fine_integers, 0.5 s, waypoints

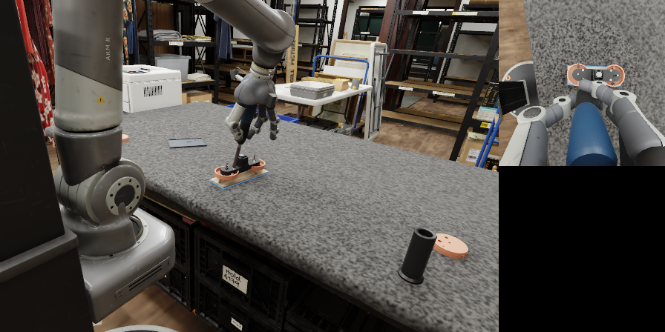R 478 -7 171, 8 29 -95, 98 -21 1, 19, tips 0 -18 174, 30 3 177, 0 24 176, -30 95 176. Base. Camera -186 -488 427, 76 52 -40, 59 -81 7
47842,-748,17085,-22835,-18479,-3643,1910,0,-1809,17355,3034,341,17655,0,2430,17646,-3034,9475,17615,0,0,0

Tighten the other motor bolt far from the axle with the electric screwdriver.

47804,-374,17106,-22837,-18486,-3650,417,0,151,16460,3034,191,17618,0,-396,16425,-3034,9442,17629,6,1,0
